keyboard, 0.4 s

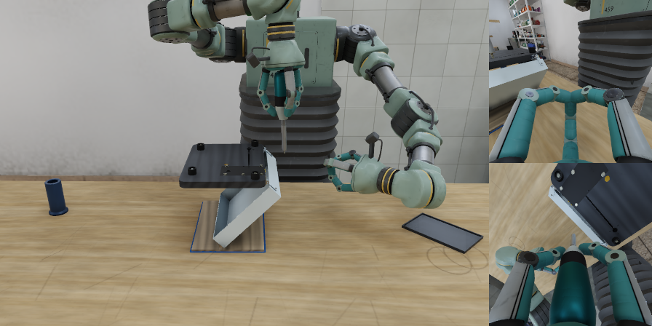R 88 230 900, 7 99 -10, -21 12 97, 22, tips 0 -17 146, 22 10 146, -14 10 146. L 205 386 952, -68 5 73, 63 -47 62, 0, tips 0 7 132, 6 -3 132, -6 -3 131. Base. Camera 515, 0 37 93, 100 1 0

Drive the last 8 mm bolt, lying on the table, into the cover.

R> a52 r8 s31 i3 e14 j1 x15
